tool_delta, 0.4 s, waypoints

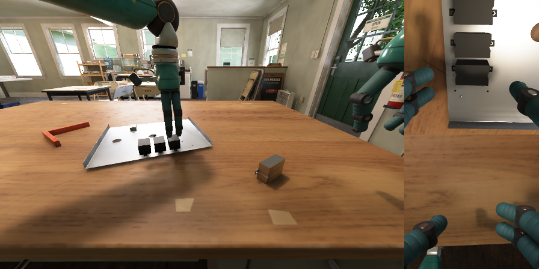R 318 88 242, 0 100 -1, 100 0 0, 51, tips 0 -34 146, 12 33 146, -12 33 146. L -84 135 371, 0 100 0, -31 0 95, 79, tips 0 49 145, 12 -47 147, -12 -47 147. Base. Head 0 24. Camera 210, 0 41 91, 100 0 0

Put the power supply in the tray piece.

R500500500500500500501t500500500i500500500m500500500 L494494498500500499501t500500500i500500500m500500500 B500500500 E500500
